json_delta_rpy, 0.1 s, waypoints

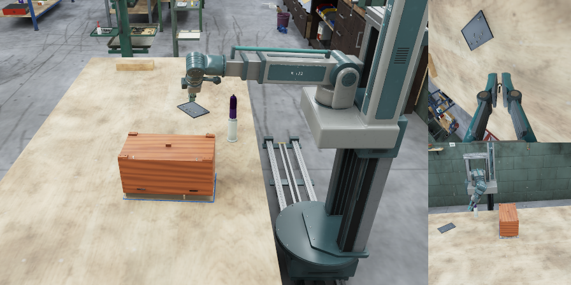R 617 -56 193, 11 -55 -83, -15 81 -56, 6. Base. Camera 527 1374 899, 0 -84 -55, -100 0 0

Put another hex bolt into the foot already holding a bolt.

{"arm": {"position": {"x": -2.2, "y": 44.4, "z": 27.0}, "rotation": {"roll": -10.8, "pitch": 6.5, "yaw": 16.2}, "grip": 0.06}, "base": {"forward": 0.0, "left": 0.5, "turn_left": 0.0}}
